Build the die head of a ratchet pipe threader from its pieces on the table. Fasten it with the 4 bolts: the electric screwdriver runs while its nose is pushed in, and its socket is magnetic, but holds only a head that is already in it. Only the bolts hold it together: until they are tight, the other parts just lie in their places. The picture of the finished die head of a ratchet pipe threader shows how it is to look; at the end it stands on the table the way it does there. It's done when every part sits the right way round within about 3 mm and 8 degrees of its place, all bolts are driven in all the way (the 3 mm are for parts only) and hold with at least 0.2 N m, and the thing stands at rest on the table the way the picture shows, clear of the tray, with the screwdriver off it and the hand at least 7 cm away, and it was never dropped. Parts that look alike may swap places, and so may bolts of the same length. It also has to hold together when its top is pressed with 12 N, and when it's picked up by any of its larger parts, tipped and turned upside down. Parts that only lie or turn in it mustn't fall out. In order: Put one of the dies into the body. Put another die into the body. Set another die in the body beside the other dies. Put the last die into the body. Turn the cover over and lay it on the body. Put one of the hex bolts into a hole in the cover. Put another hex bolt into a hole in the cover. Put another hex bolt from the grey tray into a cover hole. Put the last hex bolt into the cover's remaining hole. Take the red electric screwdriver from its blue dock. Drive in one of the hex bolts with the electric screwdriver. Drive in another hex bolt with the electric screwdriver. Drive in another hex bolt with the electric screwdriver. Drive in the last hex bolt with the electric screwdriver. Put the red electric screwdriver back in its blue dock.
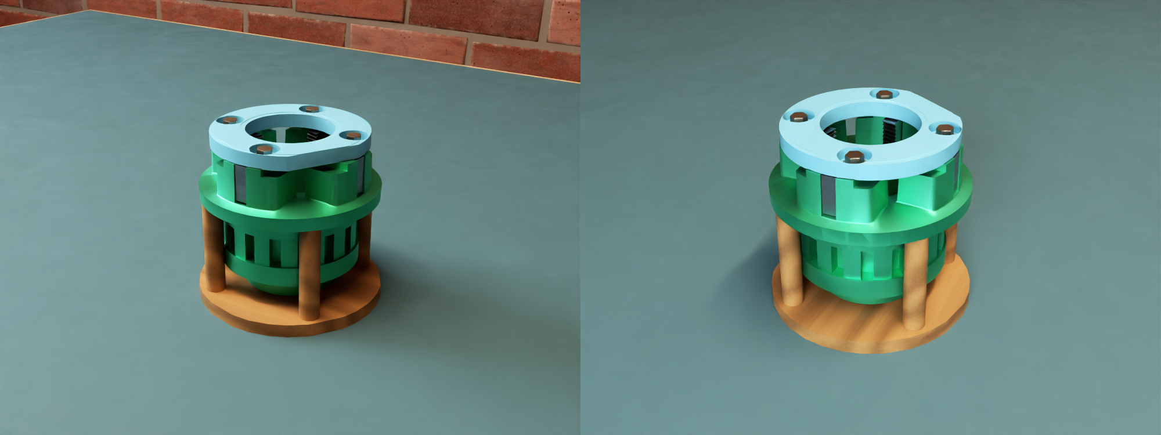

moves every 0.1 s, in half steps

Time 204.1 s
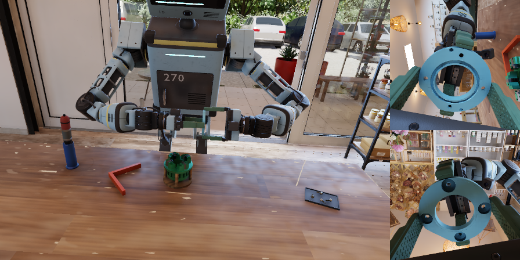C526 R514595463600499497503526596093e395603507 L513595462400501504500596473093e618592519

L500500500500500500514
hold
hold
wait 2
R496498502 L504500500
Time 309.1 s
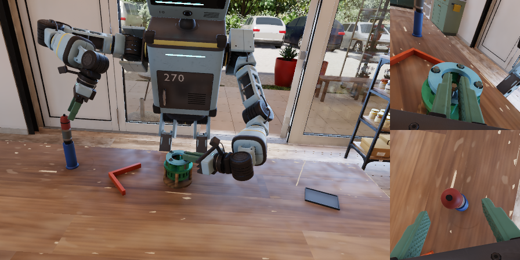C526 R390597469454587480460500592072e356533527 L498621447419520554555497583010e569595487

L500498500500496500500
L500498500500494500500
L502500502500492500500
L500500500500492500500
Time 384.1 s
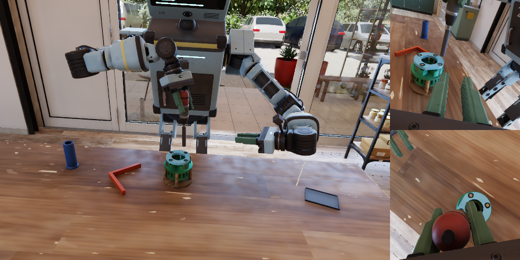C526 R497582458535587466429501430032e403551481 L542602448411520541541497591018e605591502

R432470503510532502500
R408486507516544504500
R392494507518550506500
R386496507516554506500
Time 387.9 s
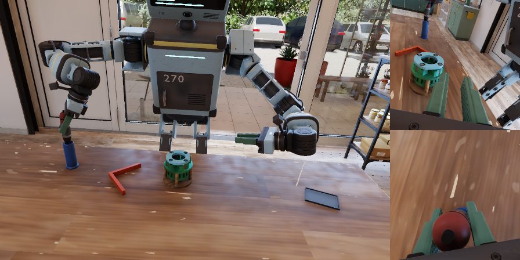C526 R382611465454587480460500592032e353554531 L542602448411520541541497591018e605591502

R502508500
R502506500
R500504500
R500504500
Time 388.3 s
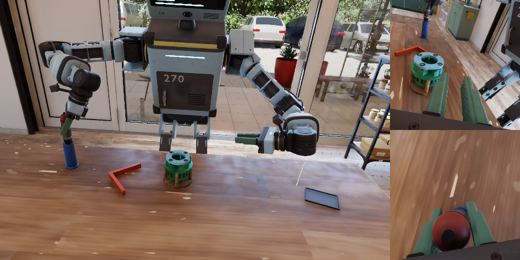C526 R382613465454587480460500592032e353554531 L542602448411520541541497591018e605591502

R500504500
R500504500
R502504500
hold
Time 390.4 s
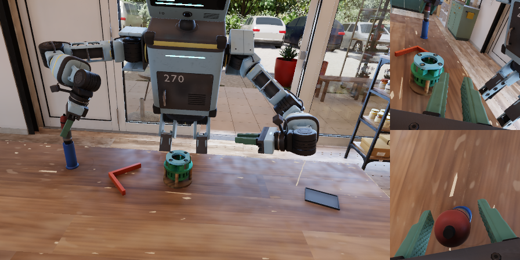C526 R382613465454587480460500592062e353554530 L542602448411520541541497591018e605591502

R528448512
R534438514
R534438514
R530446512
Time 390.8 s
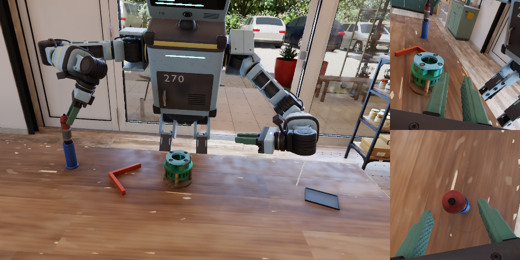C526 R388602468454587479460500591062e354552528 L542602448411520541541497591018e605591502

R520462508
R512478504
hold
R500498500
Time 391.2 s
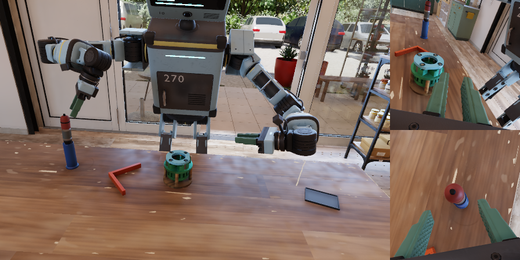C526 R392595470454587480460500592062e355550526 L542602448411520541541497591018e605591502

hold
hold
hold
hold
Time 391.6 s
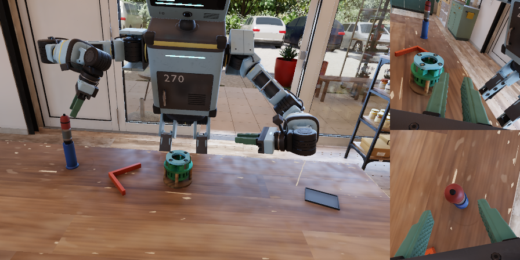C526 R392595470454587480460500592062e355550526 L542602448411520541541497591018e605591502

hold
hold
hold
hold
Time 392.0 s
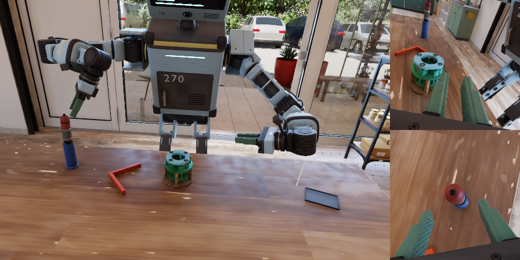C526 R392595470454587480460500592062e355550526 L542602448411520541541497591018e605591502

done
